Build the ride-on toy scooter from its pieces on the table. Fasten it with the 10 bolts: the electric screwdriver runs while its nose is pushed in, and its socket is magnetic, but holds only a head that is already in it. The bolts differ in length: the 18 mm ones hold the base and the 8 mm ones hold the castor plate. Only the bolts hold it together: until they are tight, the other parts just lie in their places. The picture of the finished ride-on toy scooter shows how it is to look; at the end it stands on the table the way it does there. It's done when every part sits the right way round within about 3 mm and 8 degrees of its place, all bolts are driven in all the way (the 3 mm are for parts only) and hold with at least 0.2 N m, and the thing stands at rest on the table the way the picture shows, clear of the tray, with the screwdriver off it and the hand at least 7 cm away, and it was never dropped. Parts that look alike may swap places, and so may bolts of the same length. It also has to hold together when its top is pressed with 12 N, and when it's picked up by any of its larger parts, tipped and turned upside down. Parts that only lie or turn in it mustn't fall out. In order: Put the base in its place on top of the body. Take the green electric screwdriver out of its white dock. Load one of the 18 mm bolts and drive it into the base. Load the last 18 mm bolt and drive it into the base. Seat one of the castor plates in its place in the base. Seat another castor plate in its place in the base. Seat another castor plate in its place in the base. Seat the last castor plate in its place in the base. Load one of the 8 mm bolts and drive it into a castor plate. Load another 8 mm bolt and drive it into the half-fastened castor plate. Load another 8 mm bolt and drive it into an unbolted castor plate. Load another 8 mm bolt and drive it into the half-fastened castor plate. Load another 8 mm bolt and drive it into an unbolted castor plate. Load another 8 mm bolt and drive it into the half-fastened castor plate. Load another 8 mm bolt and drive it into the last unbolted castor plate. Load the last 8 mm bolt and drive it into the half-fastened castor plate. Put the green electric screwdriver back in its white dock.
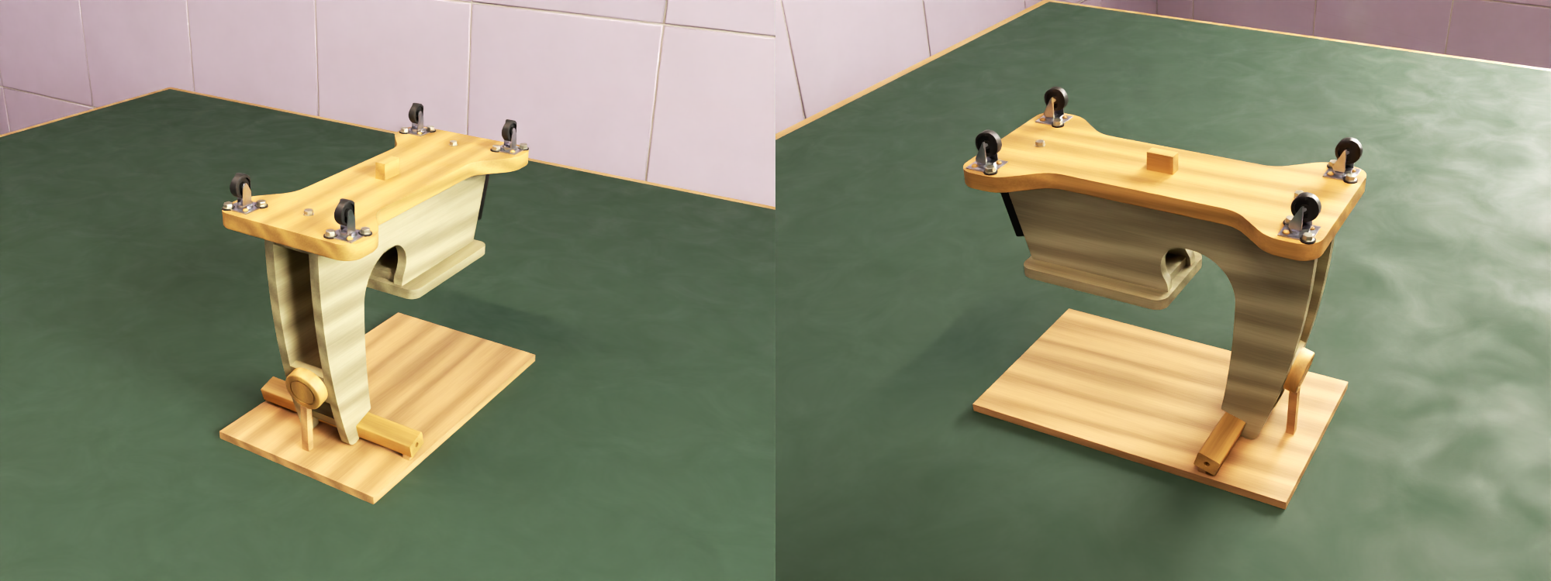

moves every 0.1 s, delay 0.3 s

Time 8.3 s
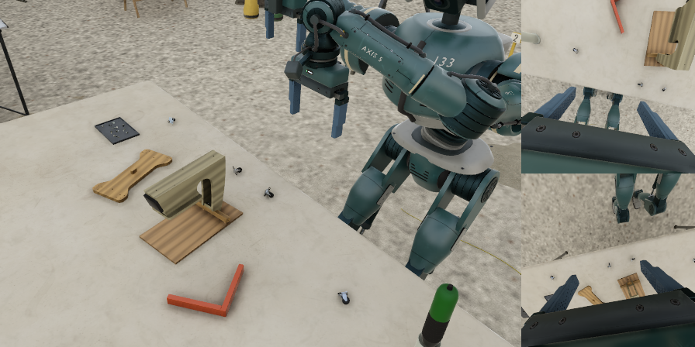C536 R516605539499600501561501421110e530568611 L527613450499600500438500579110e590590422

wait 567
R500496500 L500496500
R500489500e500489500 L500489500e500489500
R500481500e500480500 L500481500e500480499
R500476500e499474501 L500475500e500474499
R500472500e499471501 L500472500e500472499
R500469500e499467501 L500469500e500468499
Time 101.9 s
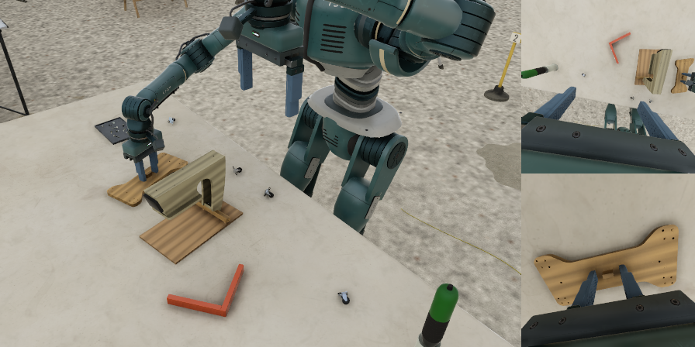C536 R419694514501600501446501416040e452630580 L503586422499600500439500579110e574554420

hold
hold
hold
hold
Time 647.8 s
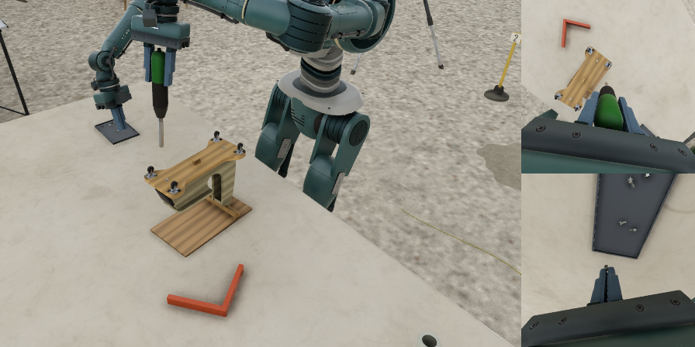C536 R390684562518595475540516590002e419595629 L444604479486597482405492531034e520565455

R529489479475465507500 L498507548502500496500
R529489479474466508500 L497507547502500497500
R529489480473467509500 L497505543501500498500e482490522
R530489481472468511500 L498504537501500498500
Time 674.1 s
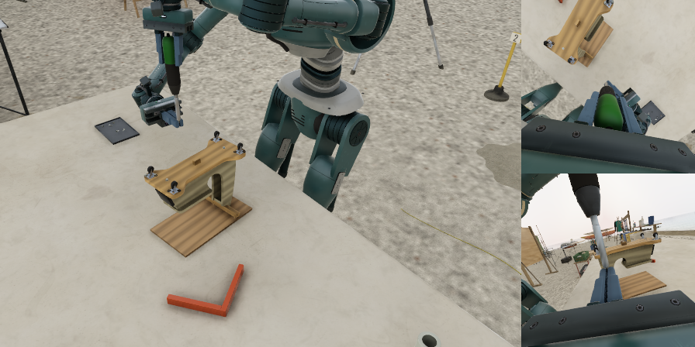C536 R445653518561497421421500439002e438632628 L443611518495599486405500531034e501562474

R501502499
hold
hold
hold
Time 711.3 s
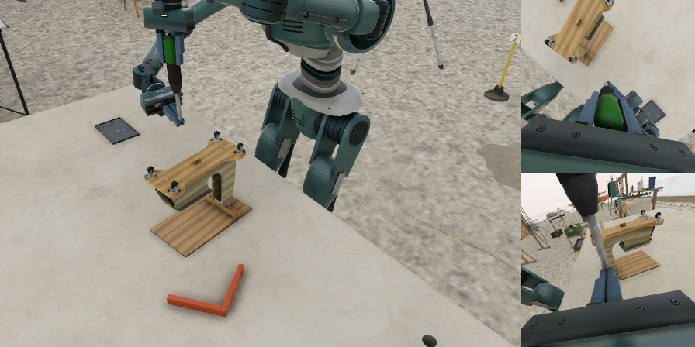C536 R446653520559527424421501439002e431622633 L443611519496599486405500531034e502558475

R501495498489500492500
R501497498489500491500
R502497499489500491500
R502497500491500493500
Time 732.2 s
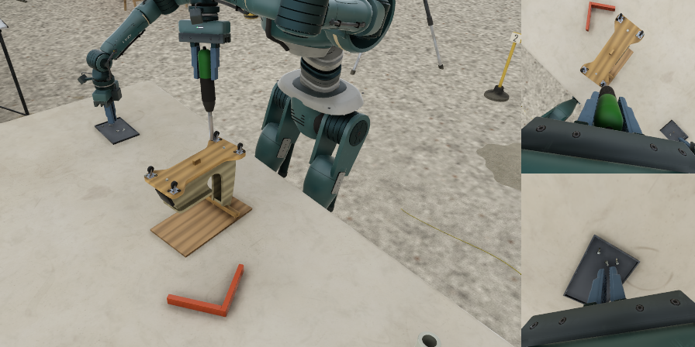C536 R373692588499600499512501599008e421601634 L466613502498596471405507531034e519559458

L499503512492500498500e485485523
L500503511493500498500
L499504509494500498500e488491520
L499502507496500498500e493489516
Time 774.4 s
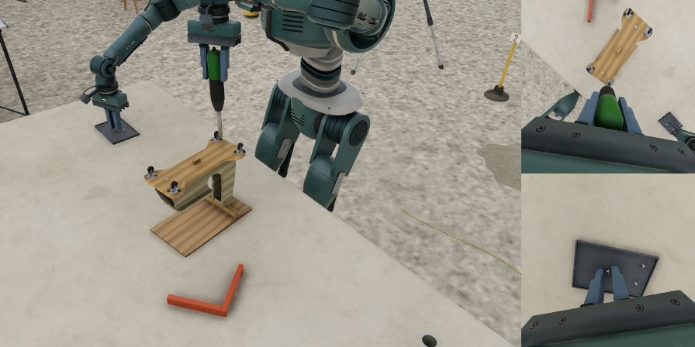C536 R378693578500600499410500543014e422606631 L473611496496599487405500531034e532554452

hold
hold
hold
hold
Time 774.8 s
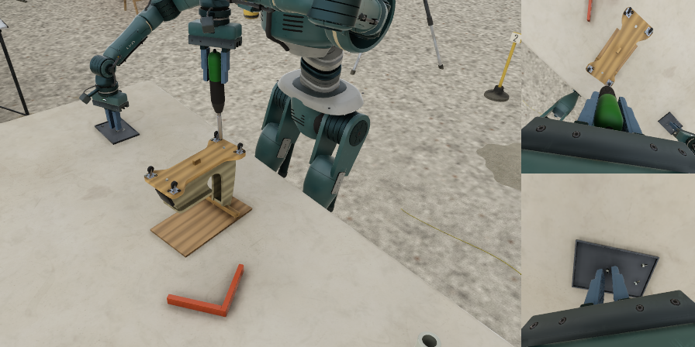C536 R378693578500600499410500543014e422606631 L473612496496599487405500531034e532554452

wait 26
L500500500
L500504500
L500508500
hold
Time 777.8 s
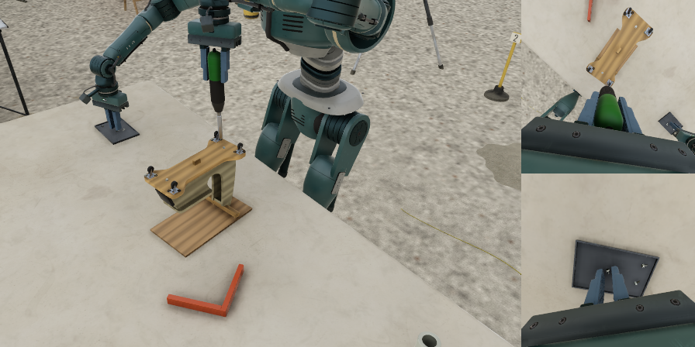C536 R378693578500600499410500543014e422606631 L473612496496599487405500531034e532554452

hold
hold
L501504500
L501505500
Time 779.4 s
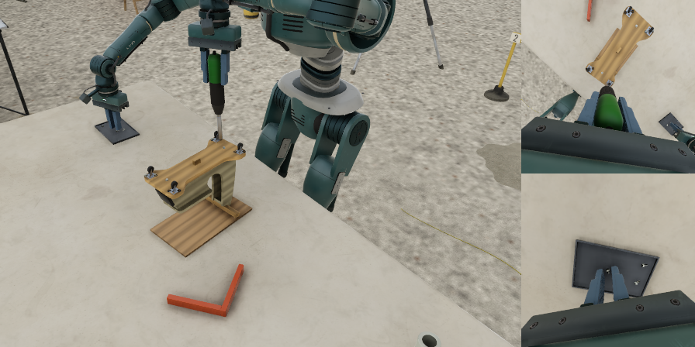C536 R379693578500600499410500543014e422606631 L472613496496599486405500531034e532555452

hold
L500506500
hold
L501505499
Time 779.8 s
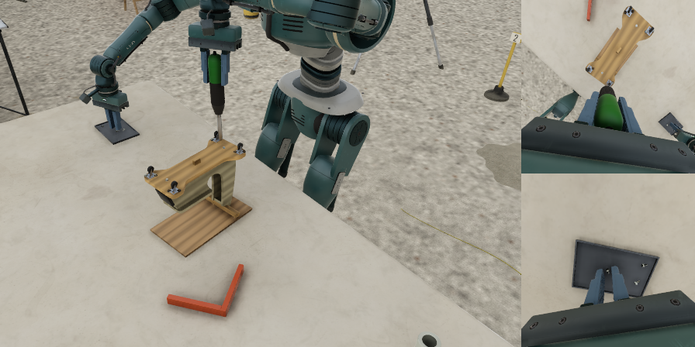C536 R379693578500600499410500543014e422606631 L473613496495599486405500531034e532555452

hold
L501505500
hold
L500505500
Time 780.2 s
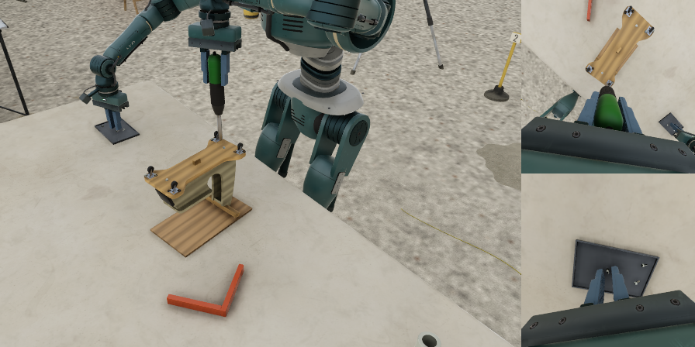C536 R379693578500600499410500543014e422606631 L473613496495599486405500531034e532555452

hold
hold
hold
Le489553490
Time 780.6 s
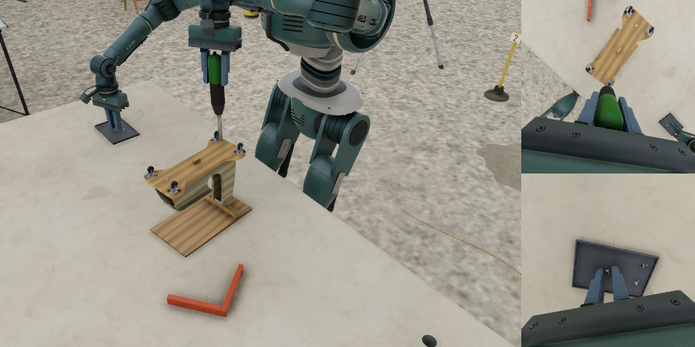C536 R379693578500600499410500543014e422606631 L473614496496599486405500531034e532555452

hold
hold
hold
L501502500
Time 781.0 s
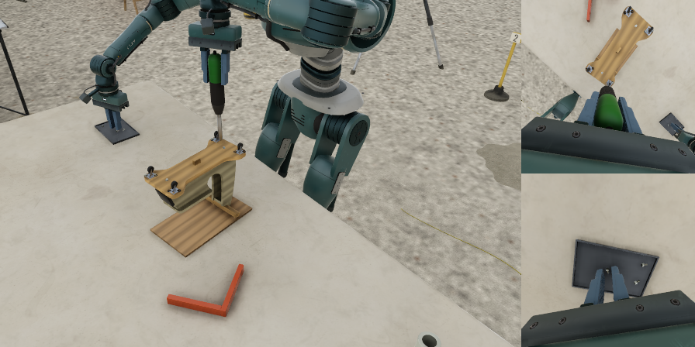C536 R379692578500600498410500543014e422606631 L473614496495599485405500532034e530562451

L501498500
L503498497502500501500
L506500495504500503500
L509501492505500505500
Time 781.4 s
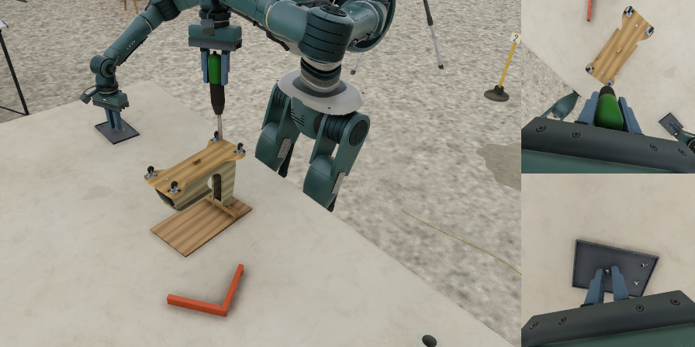C536 R379693578500600499410500543014e422606631 L473613496495599486405500531034e529567450

L510501491506500506500
L510503491507500506500
L510504491507500506500
L510504490507501506500
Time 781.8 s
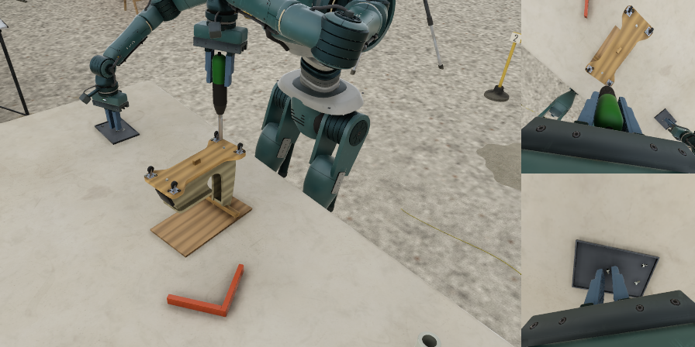C536 R379693578500600499410500543014e422606631 L476613493488599494405490531034e539570446

L510504489507500506500
L510504490507500506500
L509504491506500505500
L508504493504500504500
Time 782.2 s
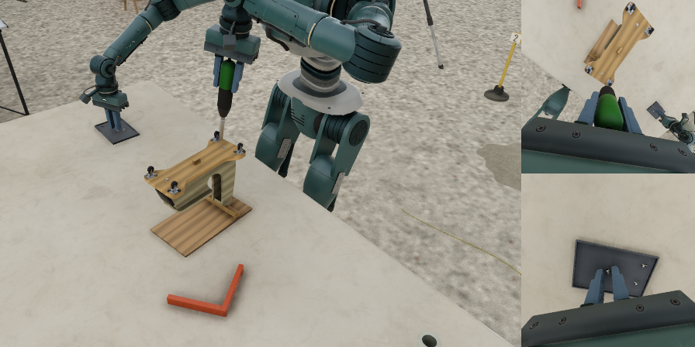C536 R378693578500600499410500543014e422606631 L479613489479598504407479530034e549574443

L506503495503500503500
L504501497502500501500
L502499498
L502496498
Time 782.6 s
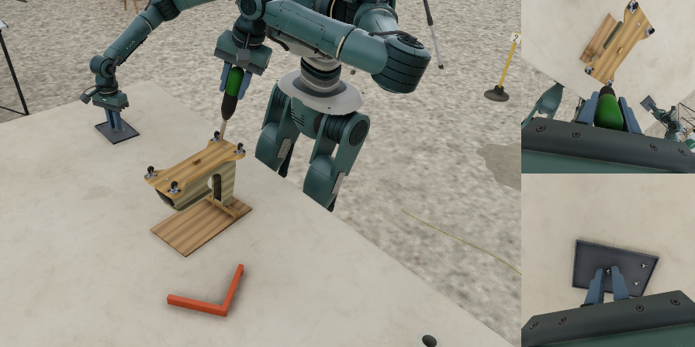C536 R379693578500600499410500543014e422606631 L482614486470595512409468527034e562578441

L503493498
L503493499
hold
hold
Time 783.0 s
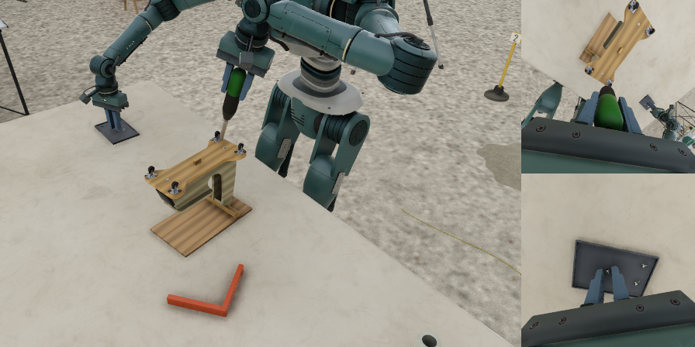C536 R378693578500600499410500543014e422606631 L483614485470595513409468527034e565579441

L499499500500500501500
hold
hold
hold
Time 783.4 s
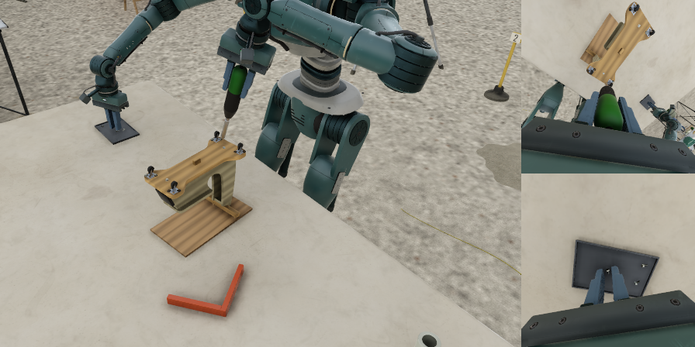C536 R378693578500600499410500543014e422606631 L484613485471595513409468527034e565578441

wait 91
R501502500
R501504499500501500500
R501506499
R500505500500501500500
R500505500
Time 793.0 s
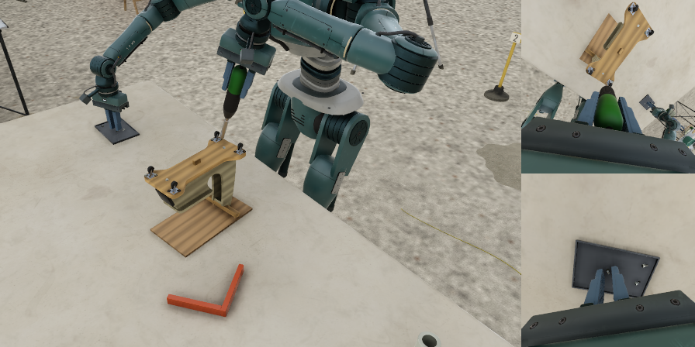C536 R379693578500600499410500543014e422606631 L484613485470595513409468527034e565578441

R500505500
R500506500
R500506500
R500500500
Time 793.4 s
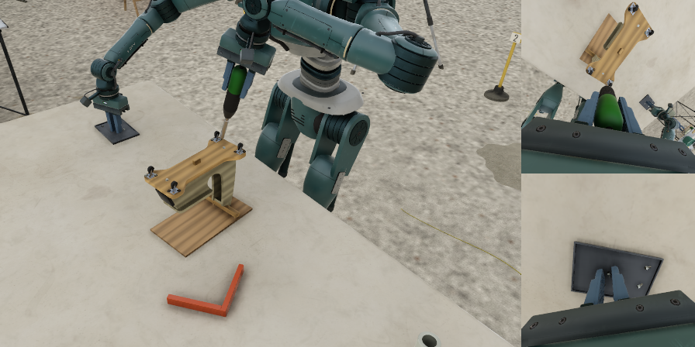C536 R379695578500600499410501544014e423607630 L484613485470595513409468527034e565578441

hold
hold
hold
hold
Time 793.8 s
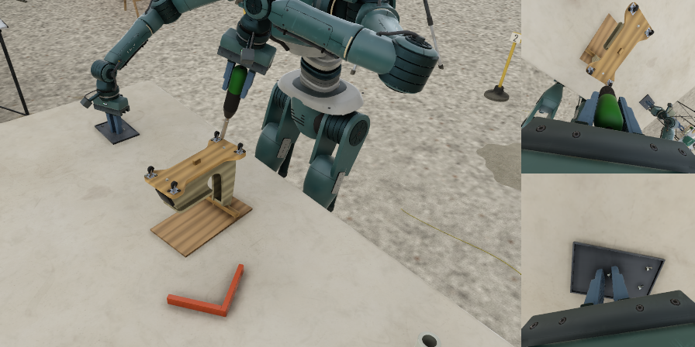C536 R379696578500600499410501544014e423608630 L484613485470594513409468527034e565578441

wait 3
R501501503
R503501506
R504501509
R503501509
hold
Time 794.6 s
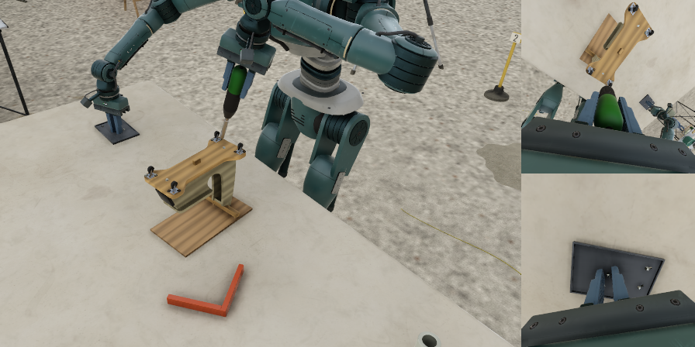C536 R379696578500600498410500544014e423608630 L484613485470595513409468527034e565578441

R501501503
hold
hold
R500501501
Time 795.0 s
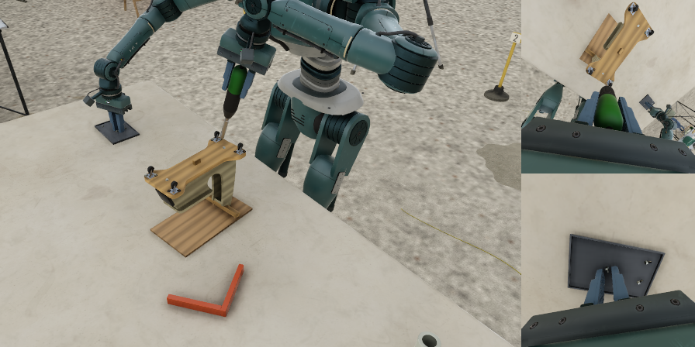C536 R380696581500600498410501544014e423607633 L484613485470594513409468527034e565578441

hold
hold
hold
hold
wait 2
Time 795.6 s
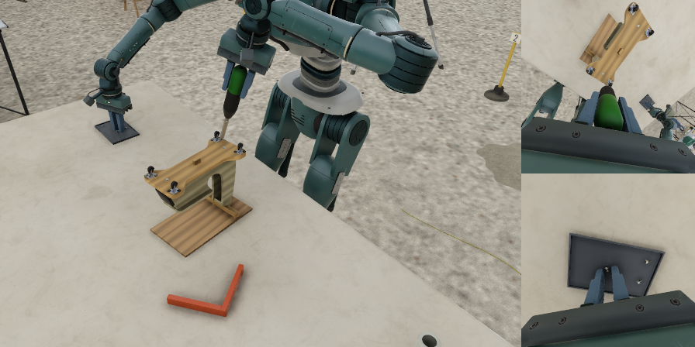C536 R380696581500600498410501545014e423607633 L484613485470594513409468527034e565578441

R501501502
hold
hold
hold
hold
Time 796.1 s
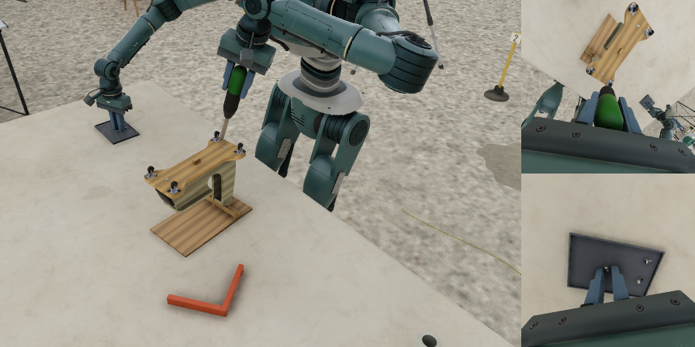C536 R380696581500600498410501545014e423607633 L484613485470595513409468527034e565578441

hold
hold
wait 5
R500502500500500500486
hold
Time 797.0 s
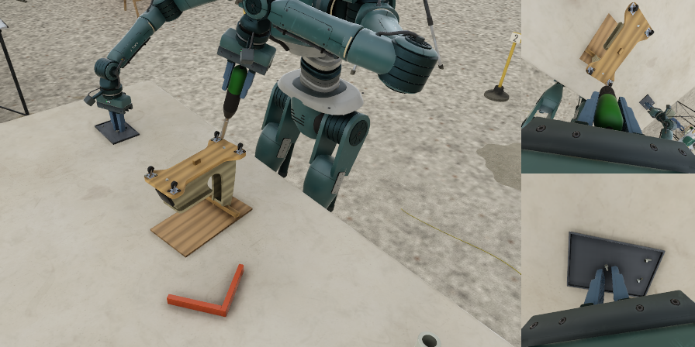C536 R380696581500600499410501545014e423607633 L484613485470594513409468527034e565578441

hold
hold
hold
hold
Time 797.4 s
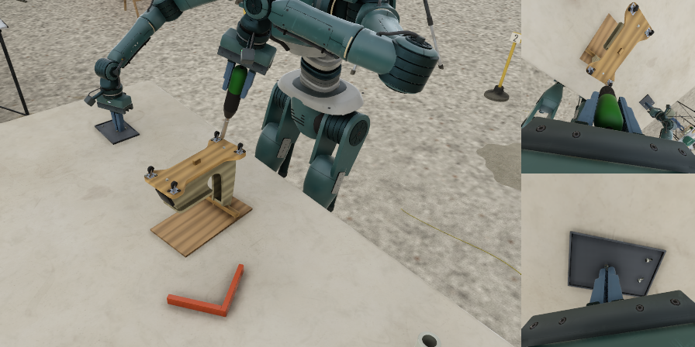C536 R381696581500600499410501545003e424607633 L484613485470594513409467527034e565578441

hold
hold
R499502500
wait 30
R499501500
R499496500 L497495502498500498500
R501489498499499500500 L494491505496500496500
R510482490494494496500 L489483511492500493500
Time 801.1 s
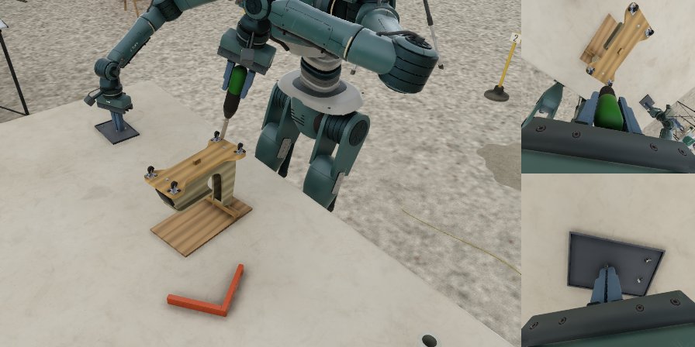C536 R380696581500600499410501545002e423607633 L484613485470594513409467527034e565578441

R520478481488488491500 L485478515490500490500
R530480472483483489500 L479478520491500490500
R538484465480481489500 L475484524493500493500
R542484463478481490500 L470494525494500495500
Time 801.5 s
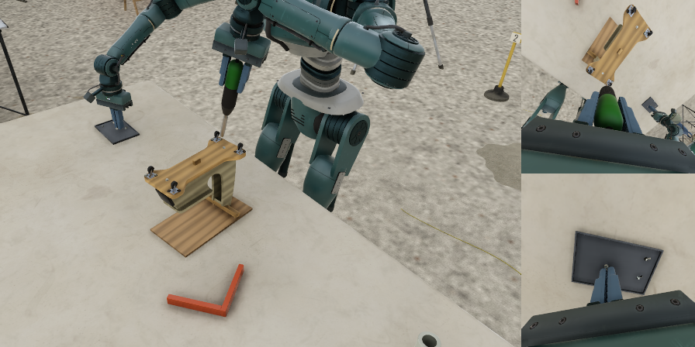C536 R383691579504600493408506539002e424605637 L481608488478597505407477529034e550572443

R542482462477481491500 L465503526496500497500
R540483463476482492500 L461507528497500497500
R540484463476483493500 L460508530497500497500
R540482463475484494500 L461509531497500497500
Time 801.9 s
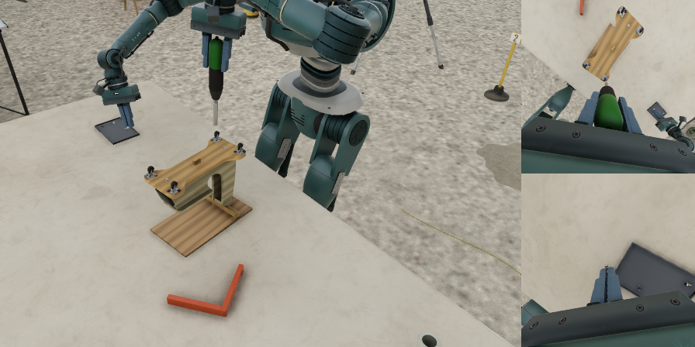C536 R397684566521594471404525512002e425605639 L471604496488599495405490531034e533566448

R541479462473485495500 L464509530497500498500
R541480463472486496500 L468507527497500498500
R542481464472487497500 L473505523498500498500
R542481465472489498500 L482505515
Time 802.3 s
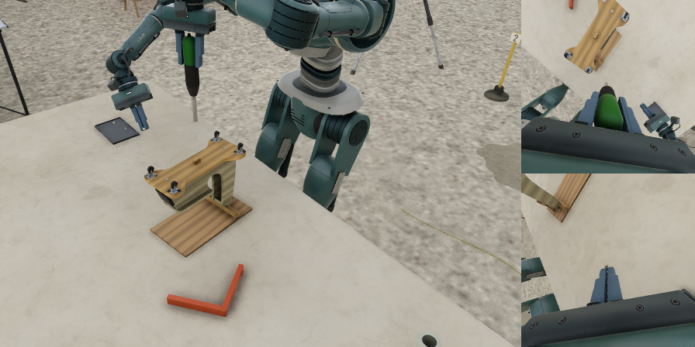C536 R413677550539576448408531477002e427610640 L455607509493599490405496531034e512564461

R542481466472490499500 L490506507
R537484468473492500500e512525487 L497504502500501500500
R531488471477494500500
R521493479487497500500
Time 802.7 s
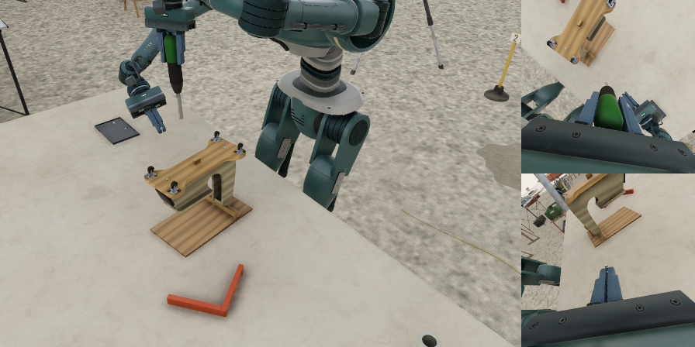C536 R431668534553549431416519449002e431618637 L444610519496599486405501531034e501564474

R514497487
R507499494499500500500
hold
hold
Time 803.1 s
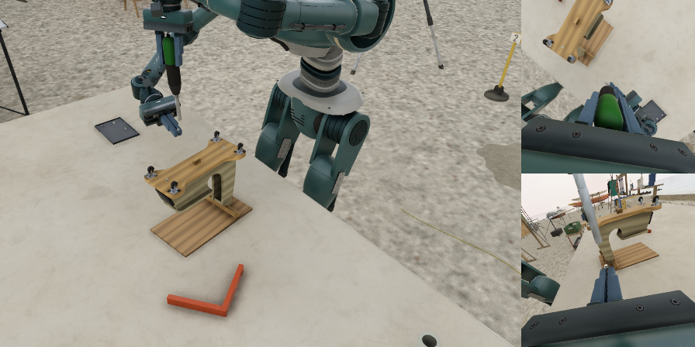C536 R443663522559527424421501439002e435628632 L443612520496599486405501532034e500565475

hold
hold
hold
hold
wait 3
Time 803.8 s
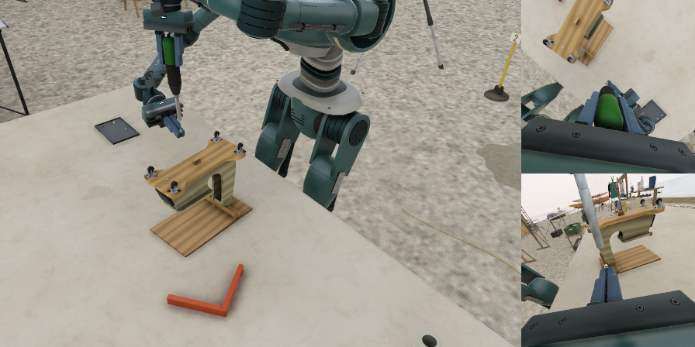C536 R445663520559526424421500439002e436629631 L443612520496599486405501532034e500565474

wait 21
R500498500
R500493500
R500489499
R501486499
R501486499
R500488499
R499493500
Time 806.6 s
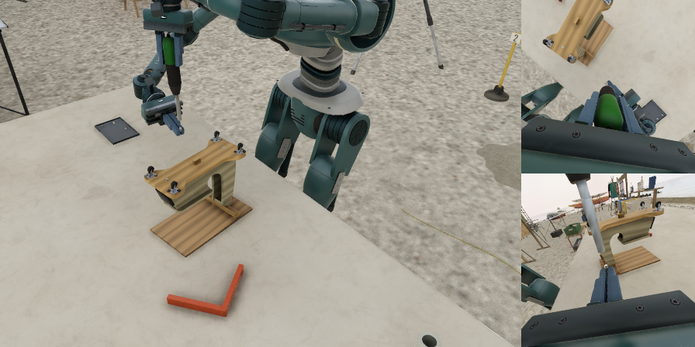C536 R445660520559526424421500439002e435628631 L443612520496599486405501532034e500565474

R500496500
hold
hold
hold
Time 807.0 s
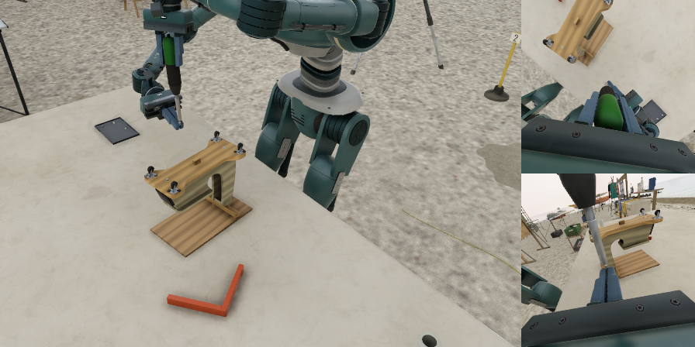C536 R445656520559526424421500439002e434626632 L443612520496599486405501532034e500565474

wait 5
R501501500
R502500500
hold
R501498501
R500497501
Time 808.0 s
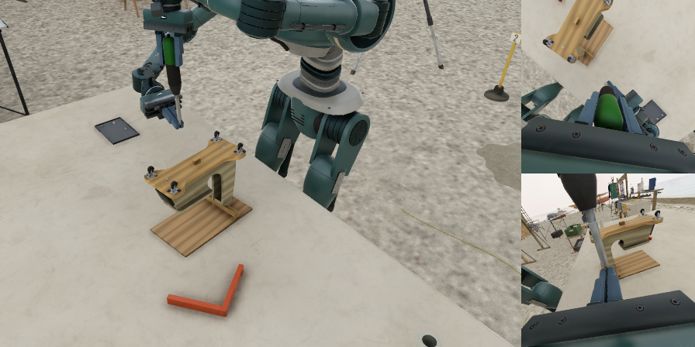C536 R445655520559526424421500439002e434626632 L443612520496599486405501532034e500565474

R500496501
R500496501
R500495500
R500495500
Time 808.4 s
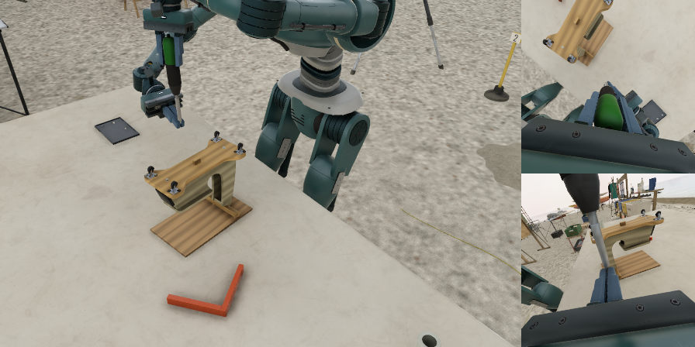C536 R446655520559526424421500439002e434625633 L443612520496599486405501532034e500565474

R500494500498500499500
R501493499494500496500
R501493498491500492500
R501494498489500491500 L500502500499500500500
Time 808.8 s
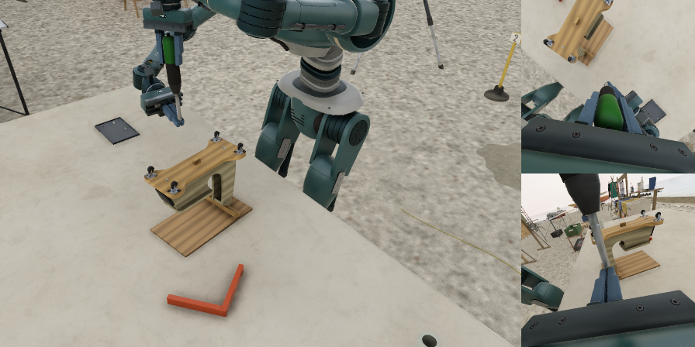C536 R446654520559527424421500439002e433625633 L443611520496599487405501532034e500565474

R502496498489500491500
R502497499489500492500
R501499499491500493500
R501499499495500496500
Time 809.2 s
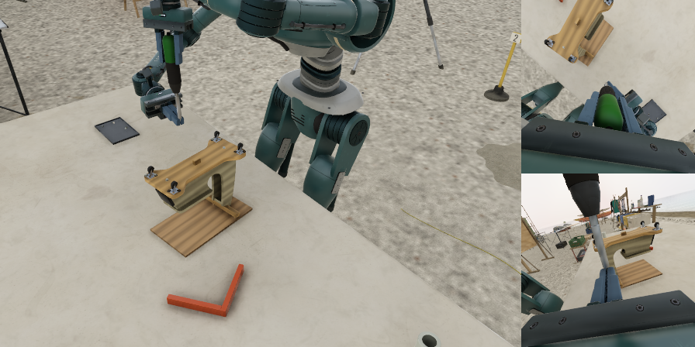C536 R446652520561509421421500439002e438631632 L443611520497599486405502532034e500564475

R501500500
R500502500
R500503500
hold
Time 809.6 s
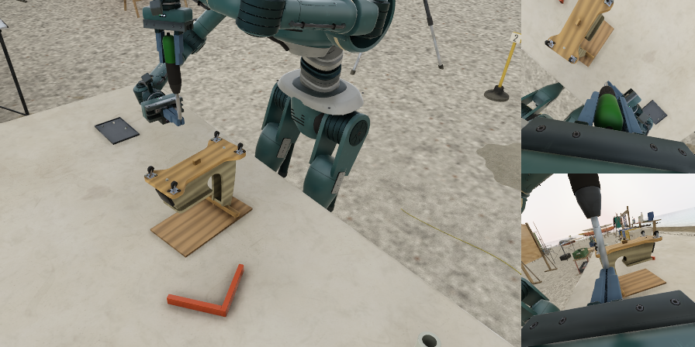C536 R446652519561499421421500439001e441634630 L443611520497599485405502532034e500564475

hold
hold
hold
hold
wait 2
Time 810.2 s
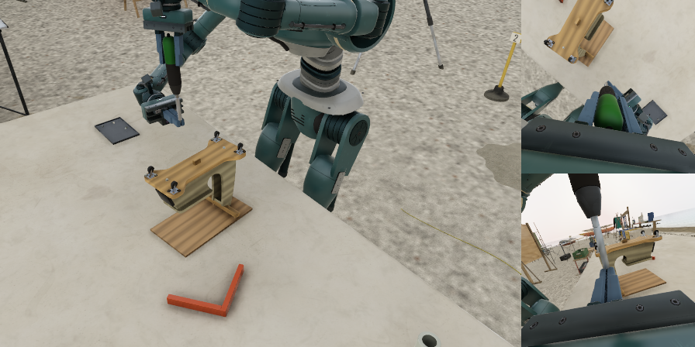C536 R446653519561499421421500439001e441635630 L443612520497599486405501532034e500565475

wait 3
R501501500500499500514
hold
R500500500500500500500
hold
hold
R498502503
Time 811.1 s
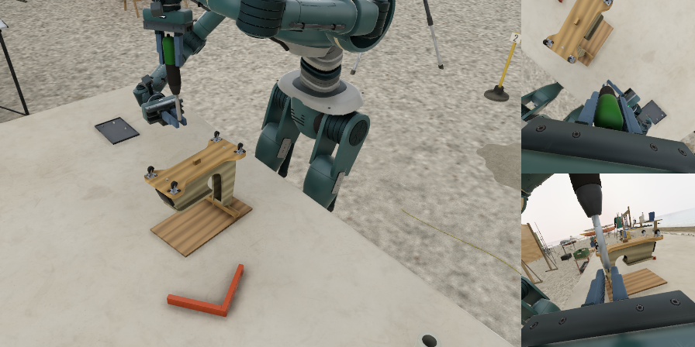C536 R446653519562499421421500438015e441635629 L443612520496599486405501532034e500565475

R496503506 L500499500
R495503507
R495503507
hold
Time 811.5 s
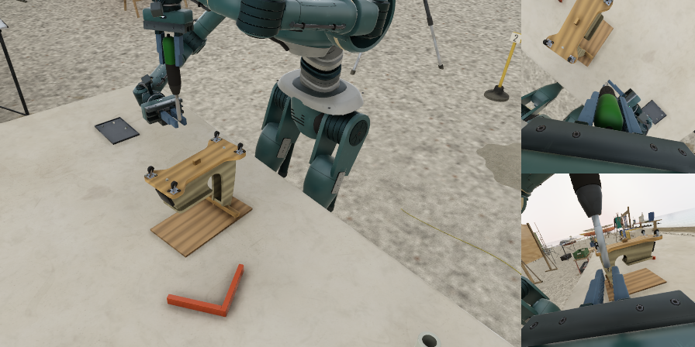C536 R446653520561499421421500439015e441635630 L443612520496599486405501532034e500565475

hold
hold
hold
R500500500
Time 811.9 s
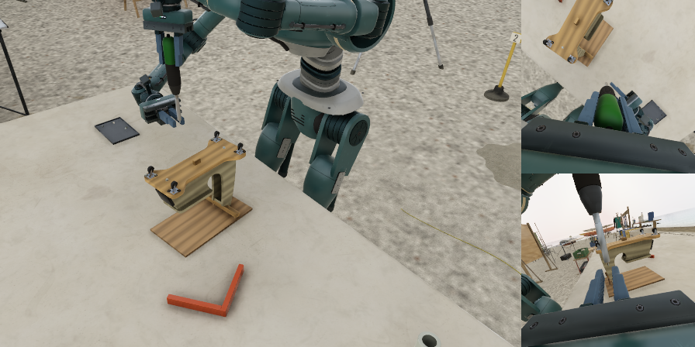C536 R444654522561499421421500439015e441634631 L443612520496599486405501532034e500565475

hold
hold
hold
hold
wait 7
